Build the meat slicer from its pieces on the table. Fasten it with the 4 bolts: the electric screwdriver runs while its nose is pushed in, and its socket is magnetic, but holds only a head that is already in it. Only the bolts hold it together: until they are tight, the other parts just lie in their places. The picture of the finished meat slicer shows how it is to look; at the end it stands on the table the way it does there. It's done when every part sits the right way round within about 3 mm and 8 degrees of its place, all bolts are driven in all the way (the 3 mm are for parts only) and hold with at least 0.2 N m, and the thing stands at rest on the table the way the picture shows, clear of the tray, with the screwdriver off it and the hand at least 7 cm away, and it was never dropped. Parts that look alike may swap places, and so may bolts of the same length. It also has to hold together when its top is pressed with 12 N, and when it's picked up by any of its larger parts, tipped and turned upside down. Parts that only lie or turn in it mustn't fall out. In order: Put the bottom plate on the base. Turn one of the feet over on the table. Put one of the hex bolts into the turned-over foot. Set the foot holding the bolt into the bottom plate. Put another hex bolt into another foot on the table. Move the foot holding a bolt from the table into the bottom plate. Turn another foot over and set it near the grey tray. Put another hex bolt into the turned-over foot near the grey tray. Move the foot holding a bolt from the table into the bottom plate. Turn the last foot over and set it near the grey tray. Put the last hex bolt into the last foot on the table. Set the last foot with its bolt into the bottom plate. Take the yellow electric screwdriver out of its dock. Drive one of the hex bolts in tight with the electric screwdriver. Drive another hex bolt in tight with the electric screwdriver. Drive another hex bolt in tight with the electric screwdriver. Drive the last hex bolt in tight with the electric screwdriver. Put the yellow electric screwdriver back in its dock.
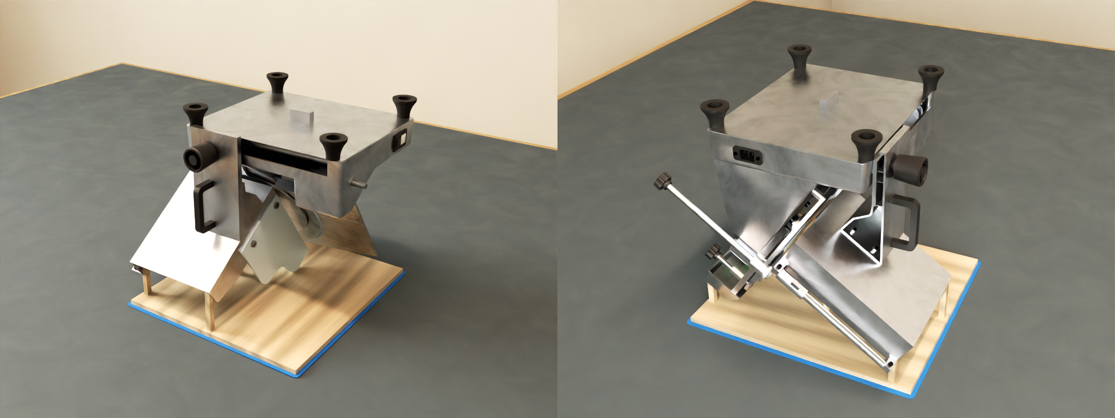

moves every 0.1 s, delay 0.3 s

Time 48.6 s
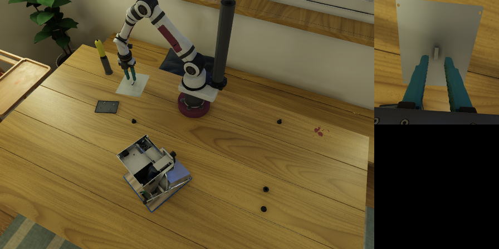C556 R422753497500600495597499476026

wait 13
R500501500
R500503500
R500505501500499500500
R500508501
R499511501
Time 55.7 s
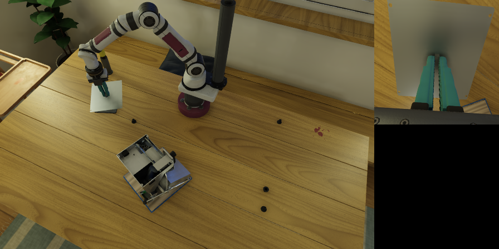C556 R406722441502600498598499518006

R513488453498492499500
R516489453499492499500
R518491454499492500500
R521492455499492500500
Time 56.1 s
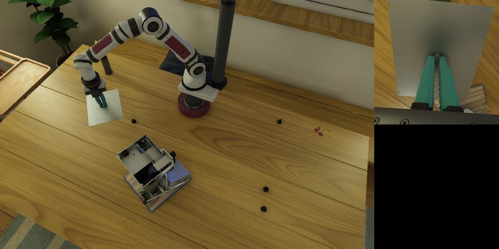C556 R408717423502600498596499529006

R523493455499492500500
R525494456499492500500
R528494458499492499500
R531494460499492499500
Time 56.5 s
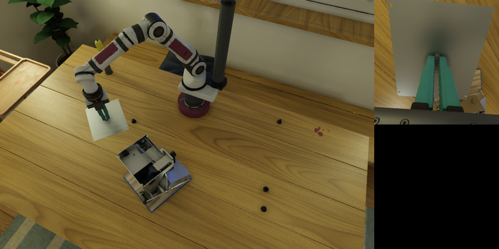C556 R417712401502600498591499542006

R532494460499492499500
R534496462499492499500
R535497465498492499500
R534500469498493499500
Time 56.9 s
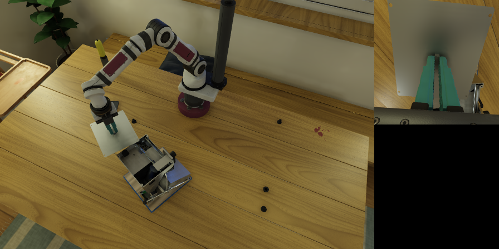C556 R427710386502600498586499551006

R531503473499494499500
R525507479500495500500
R518510486499496500500
R510511493
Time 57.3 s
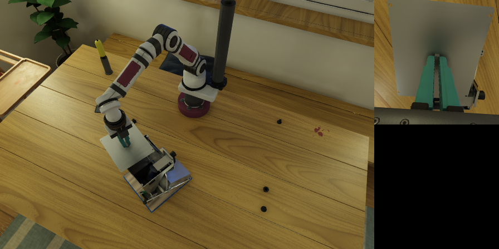C556 R444708369503600497578499562006

R503509498
R500506500
R499504500
hold
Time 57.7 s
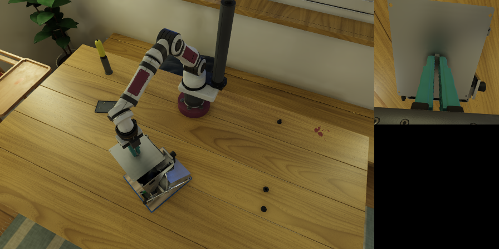C556 R452712363503600497575500566006

hold
hold
hold
hold
